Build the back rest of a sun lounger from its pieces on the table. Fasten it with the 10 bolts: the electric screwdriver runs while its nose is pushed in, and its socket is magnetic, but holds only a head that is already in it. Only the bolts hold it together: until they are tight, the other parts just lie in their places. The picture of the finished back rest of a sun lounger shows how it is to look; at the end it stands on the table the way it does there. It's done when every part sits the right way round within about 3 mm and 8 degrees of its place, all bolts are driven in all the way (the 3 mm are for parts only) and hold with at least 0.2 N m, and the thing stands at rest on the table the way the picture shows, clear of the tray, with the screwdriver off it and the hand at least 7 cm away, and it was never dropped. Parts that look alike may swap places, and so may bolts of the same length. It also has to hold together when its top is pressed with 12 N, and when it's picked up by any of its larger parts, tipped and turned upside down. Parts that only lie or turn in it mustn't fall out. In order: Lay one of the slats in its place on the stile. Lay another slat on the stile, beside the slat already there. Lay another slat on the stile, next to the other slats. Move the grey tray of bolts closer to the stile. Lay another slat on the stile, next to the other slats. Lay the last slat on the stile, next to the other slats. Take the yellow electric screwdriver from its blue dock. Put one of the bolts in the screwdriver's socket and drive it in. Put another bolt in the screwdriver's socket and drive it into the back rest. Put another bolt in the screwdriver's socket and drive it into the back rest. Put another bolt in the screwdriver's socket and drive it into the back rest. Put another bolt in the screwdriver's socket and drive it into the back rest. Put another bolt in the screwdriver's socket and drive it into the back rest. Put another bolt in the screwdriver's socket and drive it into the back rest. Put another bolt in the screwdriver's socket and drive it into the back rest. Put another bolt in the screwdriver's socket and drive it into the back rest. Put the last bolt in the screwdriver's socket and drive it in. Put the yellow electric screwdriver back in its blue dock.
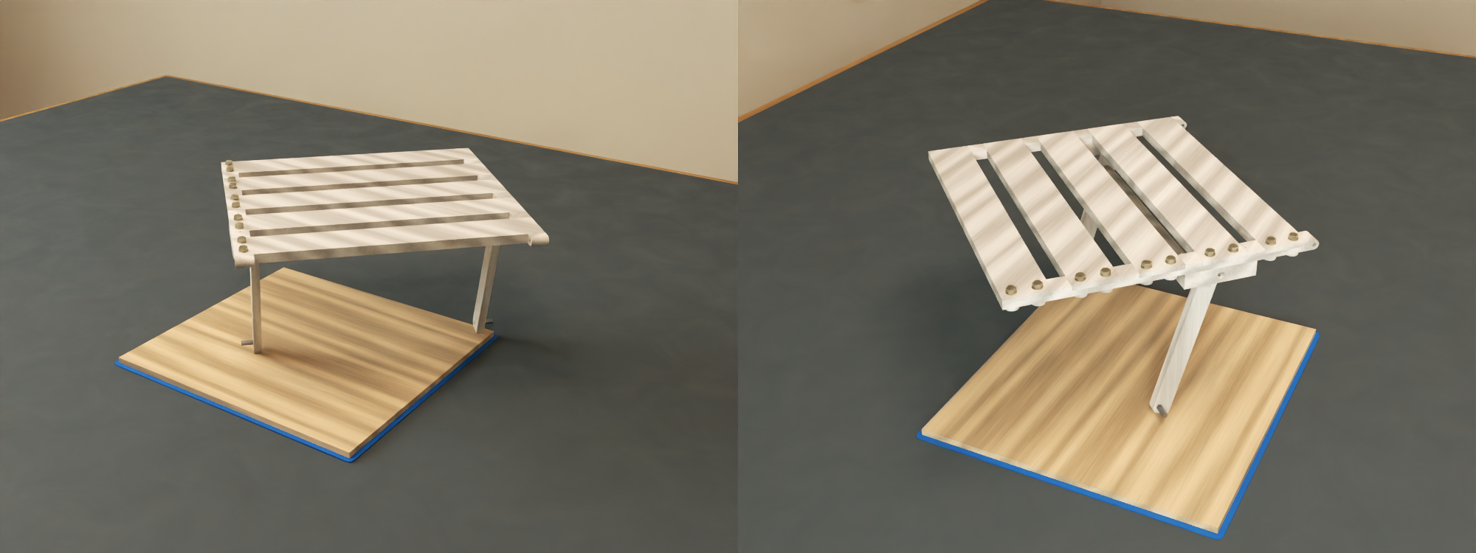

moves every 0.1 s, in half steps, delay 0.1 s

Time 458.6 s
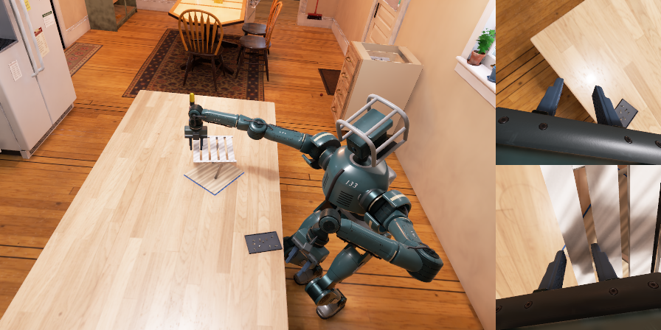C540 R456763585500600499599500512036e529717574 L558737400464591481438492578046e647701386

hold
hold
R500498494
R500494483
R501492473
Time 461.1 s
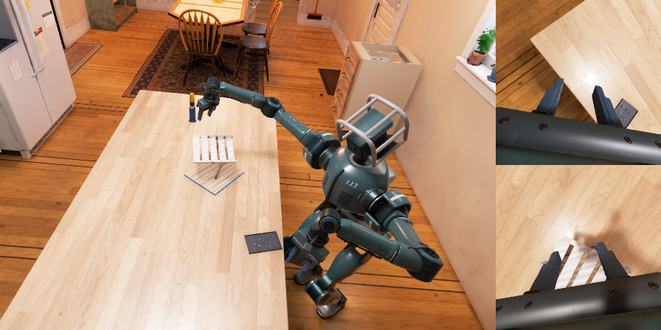C540 R463732614478596520569501572056e546703602 L558737400464591481438492578046e647701386

hold
R500498500
R500490500e499484496 L500492500e501486503
R501478498e501472496 L500478500e501472503
R501464498e500462500 L502462501e500462500
R500454500e499454502 L502454501e498454499
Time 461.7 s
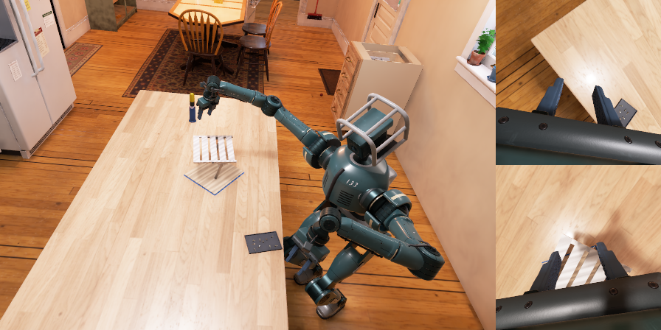C540 R463730614479596520569501572056e546700602 L558734400464591481438492578046e647698386

R499446502e499444502 L500446500e498442499
R500438500e499436502 L500440500e498436499
R500436500e499432504 L500436500e498432495
R498434499e497432508 L500436500e496432492
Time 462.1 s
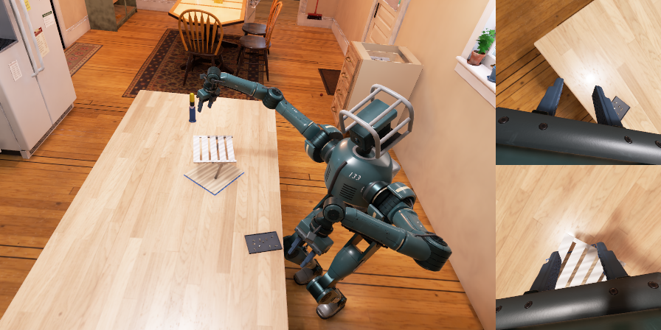C540 R463718614478596520569501572056e546688601 L558722400464591481438492578046e648686387

R498436499e496434511 L500436500e497432490
R497442501e496436516 L500442500e496434488
R497450501e495442519 L500450500e495442483
R498462499e494454521 L500464500e496454482
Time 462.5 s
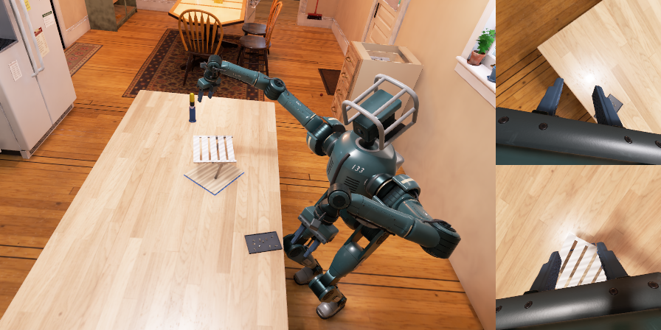C540 R463704614477595520569502572056e546675599 L558708400464591481438492578046e648673388

R498476499e494466521 L500476500e496466482
R497488501e495480519 L500488500e495480483
Re496492516
hold
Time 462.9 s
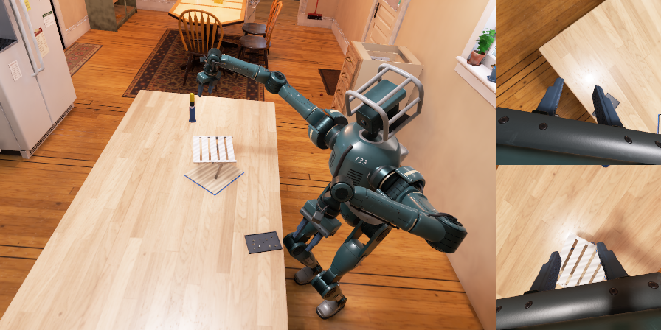C540 R463698614478596520569501572056e546668601 L558702400464591481438492578046e647666387

R500502500
hold
hold
hold
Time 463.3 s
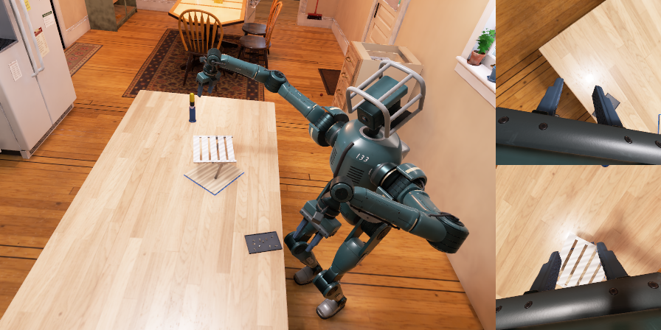C540 R463699614479596520569501572056e546668602 L558703400464591481438492578046e648666386

B499499500
B497497502
B495495503
B492492505
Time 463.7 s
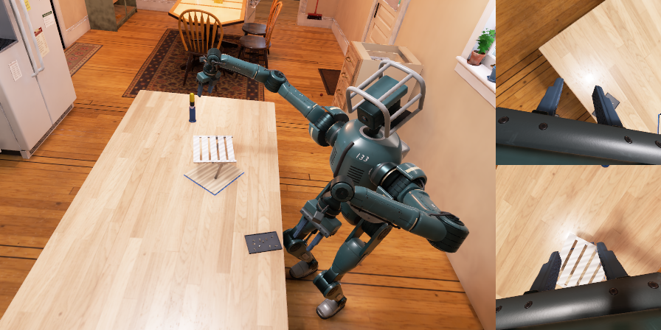C540 R463698615479596520569501572056e546668602 L559703400464591481438492578046e648665387

B490489506
B487486508
B484484509
B482482511
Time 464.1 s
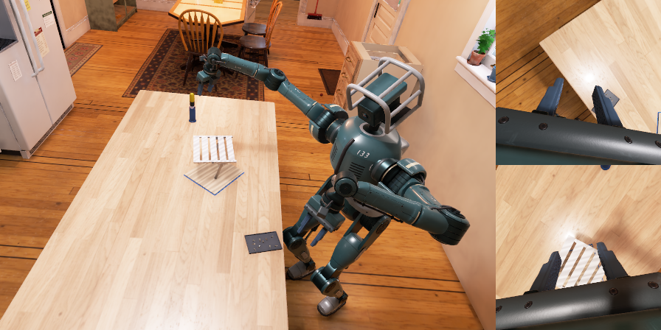C540 R462698618478596519568501574056e546668607 L563703406464591480436492577046e652665393

B480479512
B478477513
B476474514
B474472516
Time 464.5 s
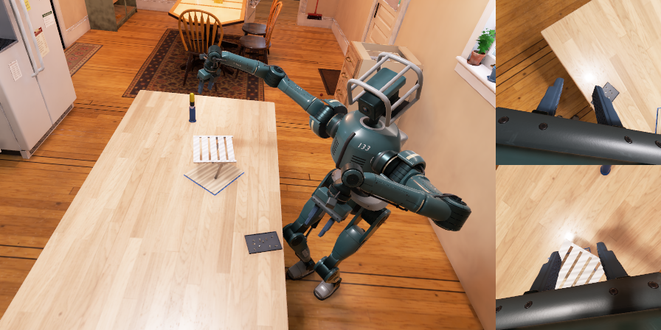C540 R462698625477596518564501577056e546668618 L572703417465591479433492574046e662665409

B472471517
B470469518
B469467519
B468466520
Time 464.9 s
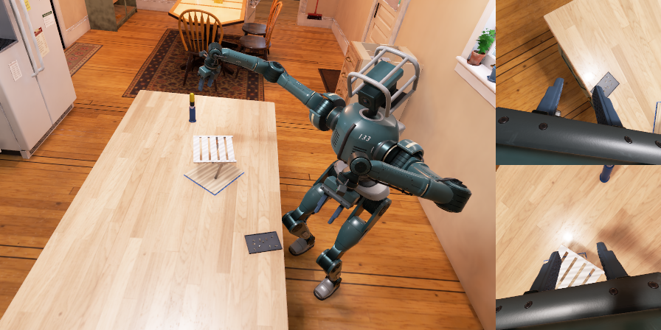C540 R461698632476596517561501580056e545668627 L581703429466591477429492570046e670665424

B467464520
B465462521
B464462522
B463461522
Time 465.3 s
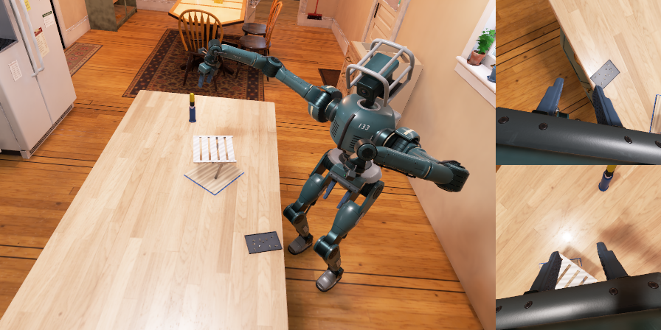C540 R459698642475596515555501584056e543668646 L593702449468591475425492565046e684665453

B463460522
B463461523
B463460523
B463460523
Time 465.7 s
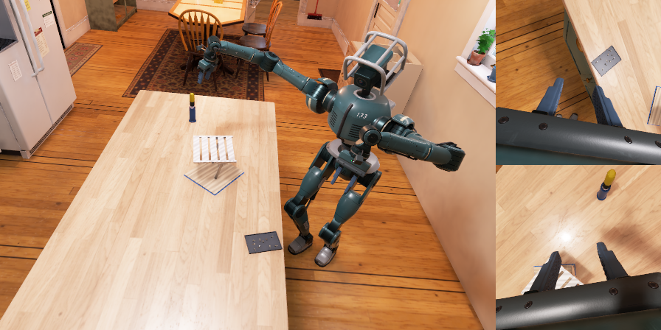C540 R457698651474596514549501587056e541668658 L603702467470591473421492560046e692665472

B462459523
B462460523
B463461522
B464462522
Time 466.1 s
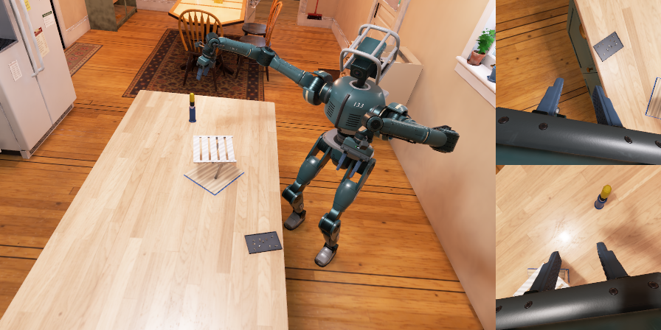C540 R454698662474596512543501590056e537668674 L612702488471591471417492555046e700665500

B465462522
B466463521
B466464520
B468467519
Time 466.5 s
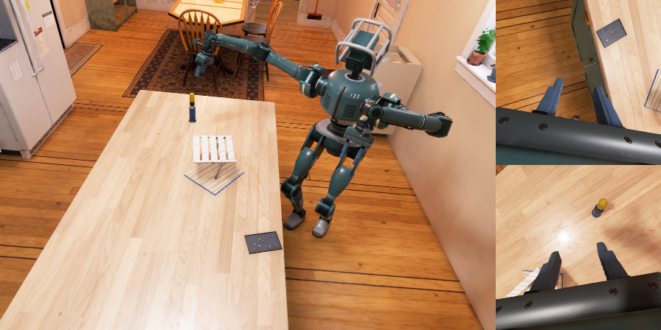C540 R450698671473596510537501593056e532668689 L619702508474591469413492549046e707665526

B470468518
B471469518
B472471517
B474473516
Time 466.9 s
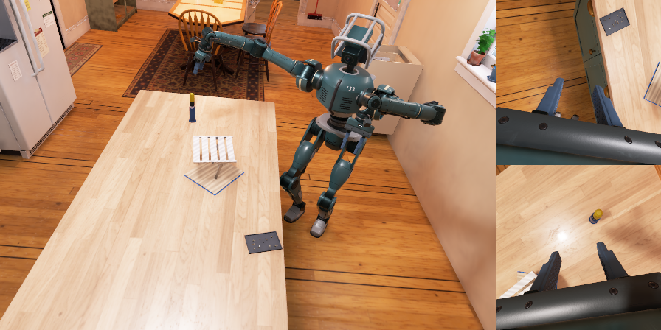C540 R447698678472596509532501595056e528668701 L625702525475591467411492544046e711665548

B476475514
B478477513
B481480511
B483482510
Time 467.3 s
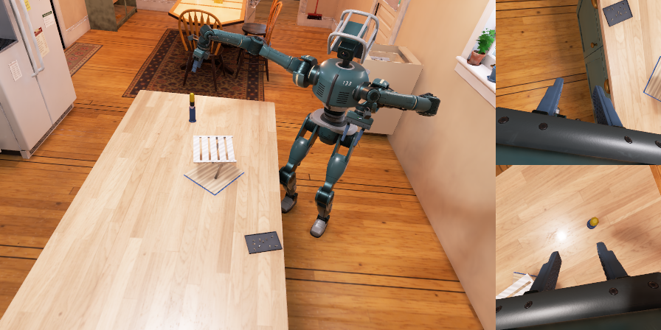C540 R444698685472596507528501596056e523668713 L628702540477591466409492540046e714665570

B486485509
B488487508
B490490506
B493493504
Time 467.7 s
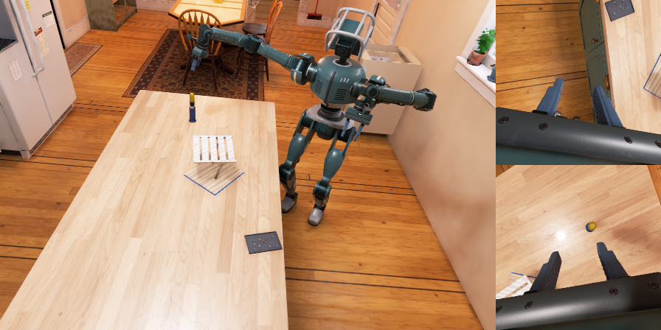C540 R442698687472596507525501597056e521668717 L630702547478591466408492538046e715665577

B496496502
B498498501
hold
hold
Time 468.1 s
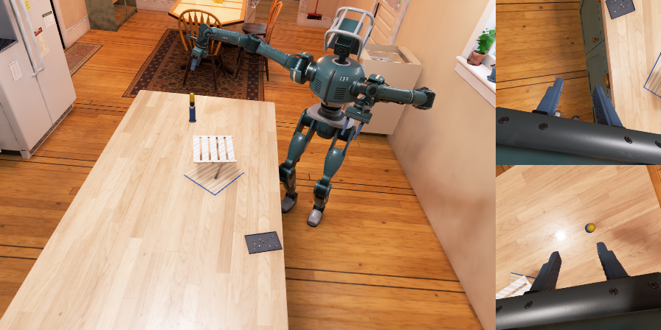C540 R441698688472596506525501597056e520668719 L630702549478591466408492537046e715665581

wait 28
R500504500
R501518504
R502536511e494528528
R501560520
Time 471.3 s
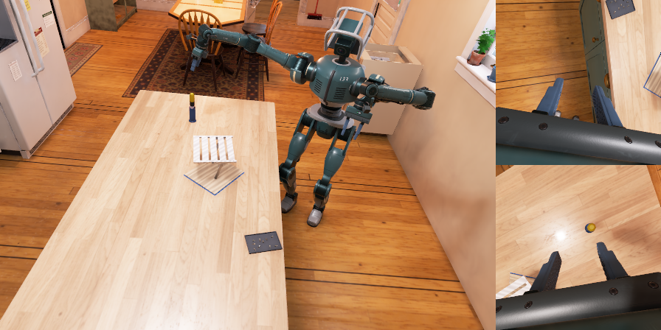C540 R442700689472596507525501597056e520669720 L630703549478591466408492537046e715665581

R500580523
R500590523
R501594522500498500500
R498594523
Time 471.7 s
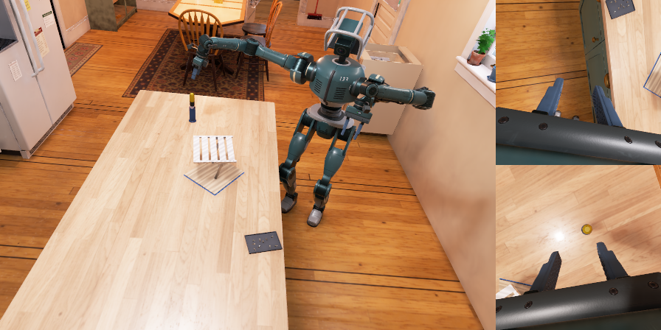C540 R442719694472596507525501597056e519681731 L630702549478591466408492537046e715665581

R494592523
R491584518
R489572513
R491548507
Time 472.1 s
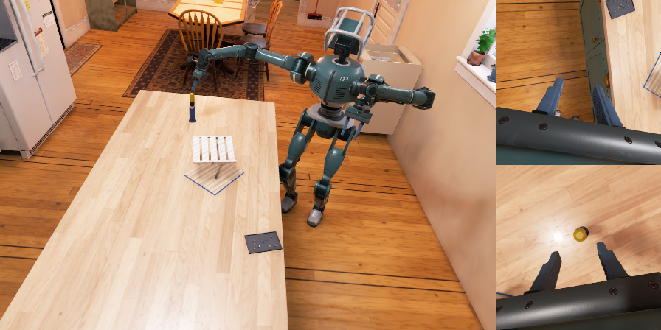C540 R440738698472596507524500597056e519687734 L630702549478591466408492537046e715665581

R494528504
hold
hold
hold
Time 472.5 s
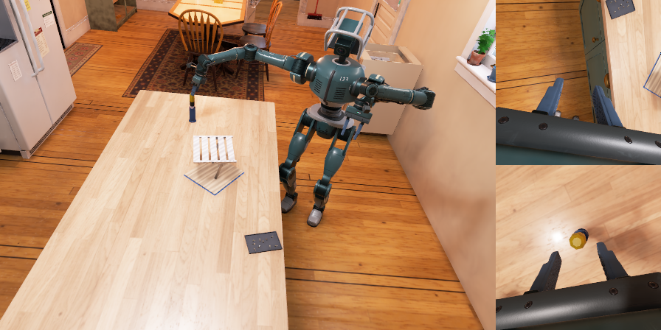C540 R439743699472596506524501597056e519687734 L630702549478591466408492537046e715665581

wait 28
R500502500
R497508501
R495518502
R490534503
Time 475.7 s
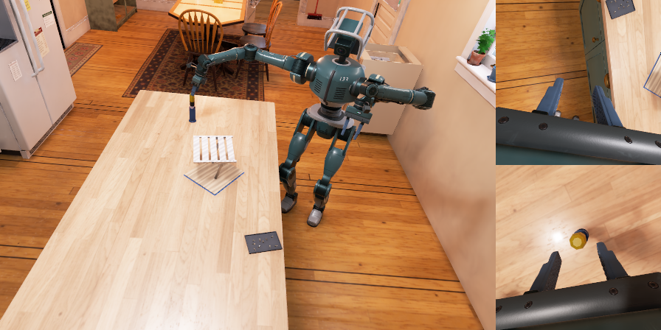C540 R439744699472596506524501597056e519687733 L630702549478591466408492537046e715665581

R486550503
R485556505
R485556505500498500500
R486548503
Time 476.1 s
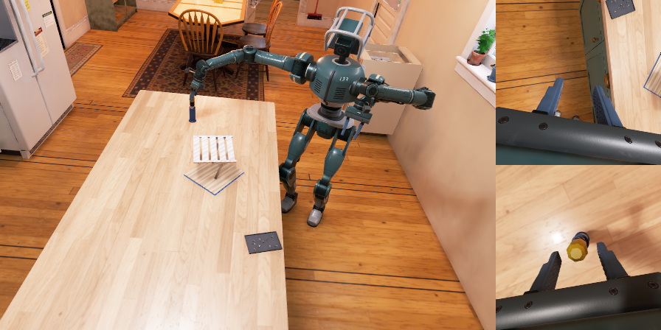C540 R436754700472596507524500597056e517689730 L630702549478591466408492537046e715665581

R488538504500500500500
R493524502
R497514501
hold
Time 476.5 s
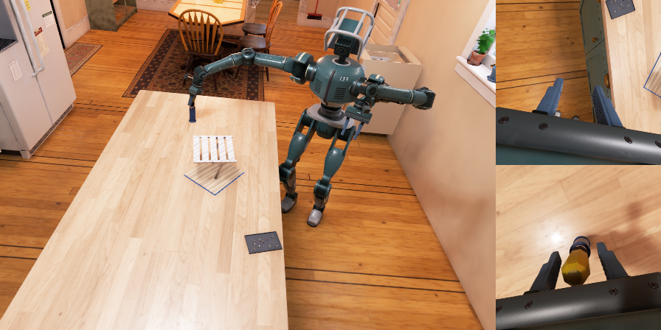C540 R434762701472596506524500597056e516692725 L630702549478591466408492537046e715665581

hold
R500500500500500500460
R500500500500500500460
R500500500500500500461
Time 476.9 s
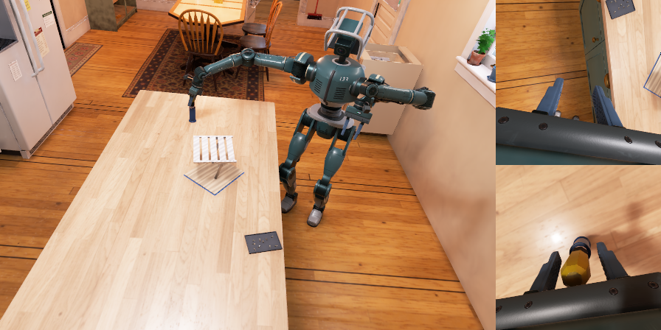C540 R434763701472596506524501597049e516692725 L630702549478591466408492537046e715665581

hold
hold
hold
hold
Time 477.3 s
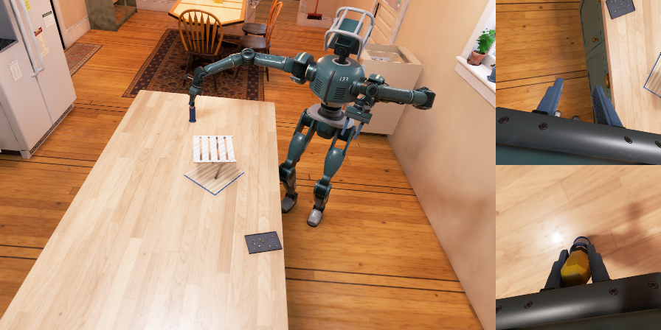C540 R434763700472596506524501597028e516692725 L630702549478591466408492537046e715665581

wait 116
R499494502
R499484502
R500460500
R501436498
R500420500
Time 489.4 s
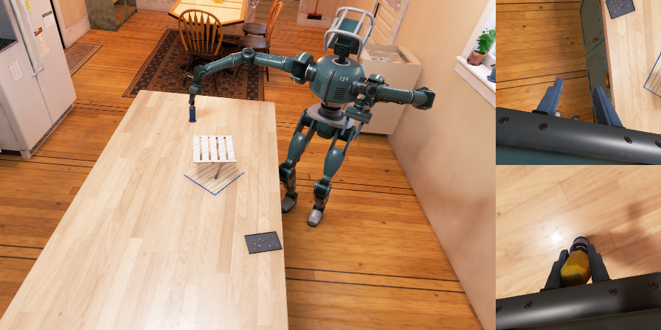C540 R434757701472596506524500597028e517690727 L630702549478591466408492537046e715665581

R500414500
R500412500
R500416500
R502434494501498498500
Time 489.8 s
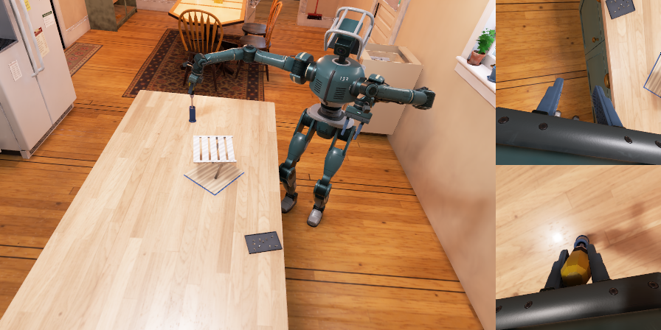C540 R434741701472596506524501597028e517687728 L630702549478591466408492537046e715665581

R508454490499496497500
R521460478496490494500
R537454462491484488500
R555458443490480488500
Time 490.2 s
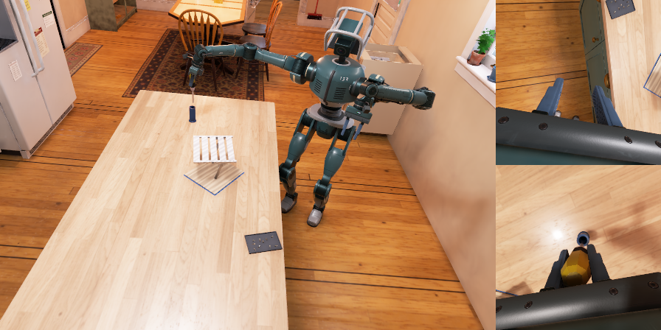C540 R436729698474597504520501598028e518683728 L630702549478591466408492537046e715665581

R568468429488478487500
R576482425488478487500
R580490420488480487500
R578494420490480488500
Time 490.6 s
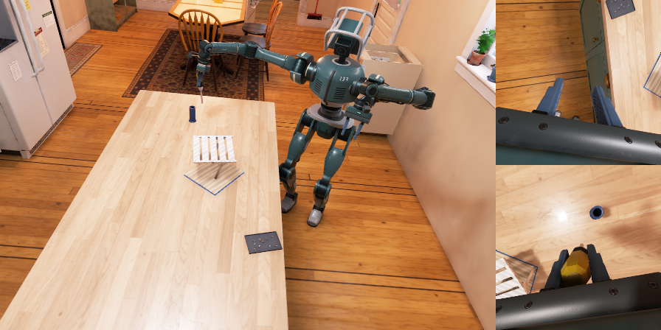C540 R450722684484598492504508600028e519683731 L630702549478591466408492537046e715665581

R577498422489480490500
R578502420487480489500
R580504420487482489500
R580504418486482491500e498494493
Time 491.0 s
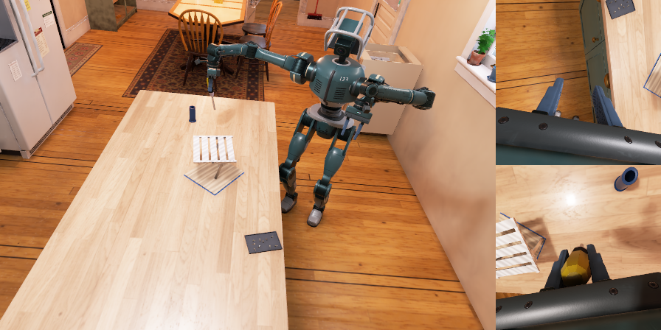C540 R469722665495598481489518598028e519684732 L630702549478591466408492537046e715665581

R578504420486480491500
R577504423486480491500
R577506422484480490500
R574506425482480491500
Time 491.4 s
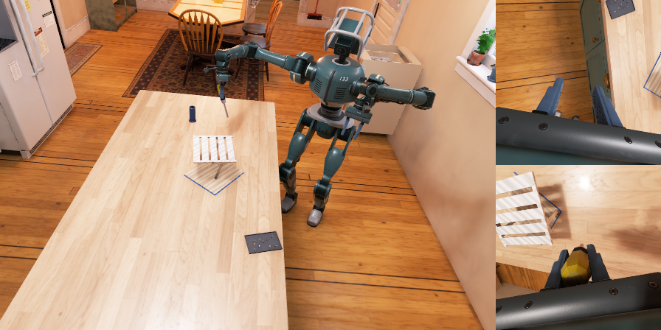C540 R486723648505596472476529593028e518683729 L630702549478591466408492537046e715665581

R572508430482478491500
R559506443484480492500e498496487
R540504461487486495500
R523500478491492497500
